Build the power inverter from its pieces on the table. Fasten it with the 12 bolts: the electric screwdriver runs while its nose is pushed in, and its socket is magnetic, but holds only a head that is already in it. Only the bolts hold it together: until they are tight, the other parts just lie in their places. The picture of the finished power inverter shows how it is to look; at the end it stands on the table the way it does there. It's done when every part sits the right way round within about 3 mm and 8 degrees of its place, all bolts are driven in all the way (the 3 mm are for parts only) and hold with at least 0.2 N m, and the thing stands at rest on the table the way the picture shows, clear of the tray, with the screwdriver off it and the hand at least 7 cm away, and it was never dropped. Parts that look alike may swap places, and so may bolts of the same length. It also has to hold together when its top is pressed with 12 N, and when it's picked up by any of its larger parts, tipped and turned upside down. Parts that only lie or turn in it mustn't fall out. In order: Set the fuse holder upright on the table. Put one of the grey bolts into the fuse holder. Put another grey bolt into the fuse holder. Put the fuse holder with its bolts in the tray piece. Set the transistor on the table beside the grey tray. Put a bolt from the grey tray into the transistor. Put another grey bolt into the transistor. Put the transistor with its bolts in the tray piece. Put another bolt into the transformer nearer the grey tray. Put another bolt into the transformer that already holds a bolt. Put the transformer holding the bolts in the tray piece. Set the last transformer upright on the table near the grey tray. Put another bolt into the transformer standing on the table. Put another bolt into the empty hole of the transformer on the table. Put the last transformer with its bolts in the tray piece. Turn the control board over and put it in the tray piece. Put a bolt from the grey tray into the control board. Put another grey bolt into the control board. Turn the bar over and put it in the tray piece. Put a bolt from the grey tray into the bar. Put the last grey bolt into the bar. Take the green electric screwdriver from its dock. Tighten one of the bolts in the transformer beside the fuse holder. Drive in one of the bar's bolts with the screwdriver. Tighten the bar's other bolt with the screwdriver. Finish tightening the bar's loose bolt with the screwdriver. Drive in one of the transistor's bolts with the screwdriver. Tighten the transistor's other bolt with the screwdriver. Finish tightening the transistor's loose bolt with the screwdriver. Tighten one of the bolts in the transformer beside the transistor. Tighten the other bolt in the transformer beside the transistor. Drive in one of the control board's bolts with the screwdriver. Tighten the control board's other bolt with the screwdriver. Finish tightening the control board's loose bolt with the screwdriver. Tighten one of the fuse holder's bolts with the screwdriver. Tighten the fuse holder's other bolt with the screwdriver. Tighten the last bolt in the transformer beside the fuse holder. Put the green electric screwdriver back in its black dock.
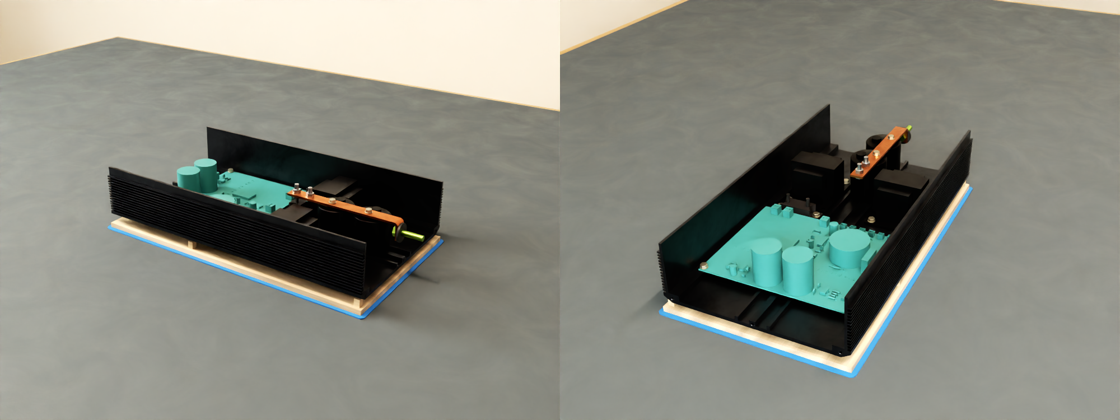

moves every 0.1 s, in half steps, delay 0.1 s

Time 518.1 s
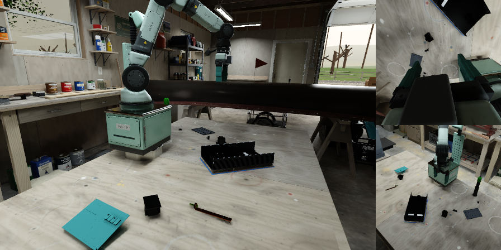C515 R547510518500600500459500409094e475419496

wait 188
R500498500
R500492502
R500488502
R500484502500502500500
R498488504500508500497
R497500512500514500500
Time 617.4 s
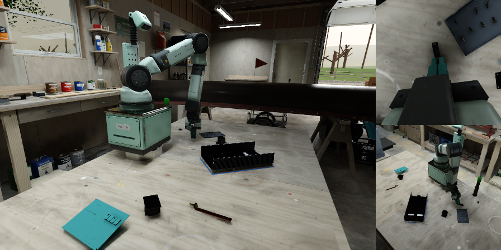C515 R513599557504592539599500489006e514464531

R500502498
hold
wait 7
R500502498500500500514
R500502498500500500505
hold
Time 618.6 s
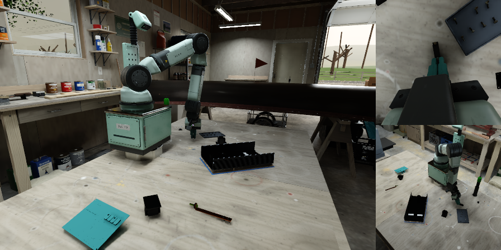C515 R513599557504592540599501489009e514464530

R506502499
R500500500
R500494500
R500484498
R500472498
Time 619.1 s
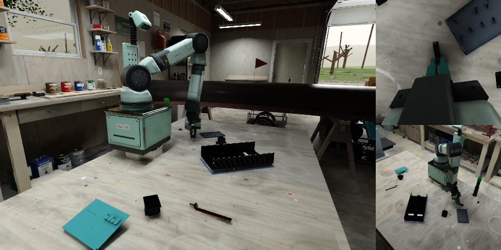C515 R513597557504592539599500489011e514462530

R500466500500500500505
R500468500
R500478500
R500490500
hold
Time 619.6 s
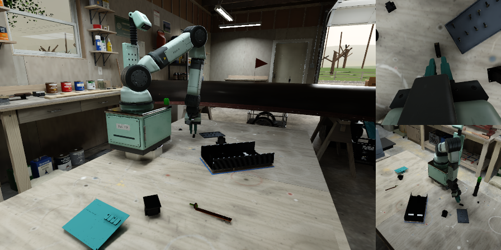C515 R513591557504592539599500489016e511456526

hold
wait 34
R500500500498500500504
R500500504494500501500
R501498508490500501500
R503496514480500502500
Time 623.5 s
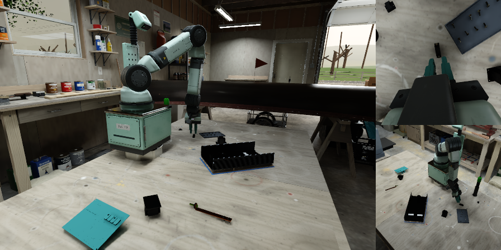C515 R513591558503593536599500489020e510455527

R506494519468500501503
R507496523462500502500
R503502524460500504500
R500516518468500503500
R500528514480500502500
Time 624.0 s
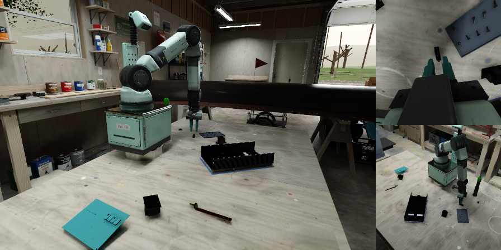C515 R514591563500600505599500489023e503455538

R501534506490500501500
R500532502
R500526500
R500516498500500500477
hold
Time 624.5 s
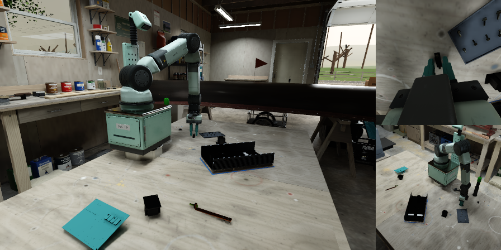C515 R514599564500600500599500489023e504462543

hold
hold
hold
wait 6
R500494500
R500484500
